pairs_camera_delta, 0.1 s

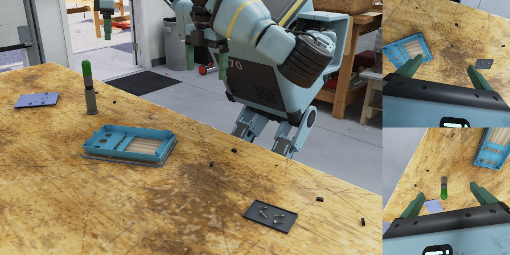R -300 -341 1351, -6 91 42, 17 42 -89, 110. L 41 -160 1043, 1 90 44, 70 30 -64, 110. Base. Camera 597, -1 -90 -44

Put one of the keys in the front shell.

R: position x=-22 y=+5 z=+36 rotation rx=-0.9 ry=+12.2 rz=+7.0 | L: position x=+0 y=+0 z=+0
